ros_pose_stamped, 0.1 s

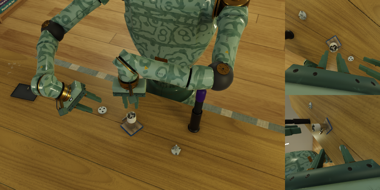R 488 -163 94, -37 61 -69, 49 -51 -71, 50. L 474 -8 146, -2 1 -100, 30 -95 -2, 27. Base. Camera 1075 285 989, -60 -25 -76, -37 93 -1
right_pose: {position: {x: 0.4884, y: -0.1627, z: 0.0936}, orientation: {x: -0.865, y: -0.315, z: 0.077, w: 0.383}}
right_gripper: {position: 0.0503}
left_pose: {position: {x: 0.4735, y: -0.0079, z: 0.1461}, orientation: {x: -0.988, y: -0.153, z: 0.008, w: 0.008}}
left_gripper: {position: 0.0270}
base: {forward: 0.0000, left: 0.0000, turn_left: 0.000}

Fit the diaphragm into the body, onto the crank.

right_pose: {position: {x: 0.4914, y: -0.1813, z: 0.0969}, orientation: {x: -0.897, y: -0.246, z: 0.096, w: 0.355}}
left_pose: {position: {x: 0.4777, y: -0.0021, z: 0.1609}, orientation: {x: -0.990, y: -0.144, z: 0.008, w: 0.008}}
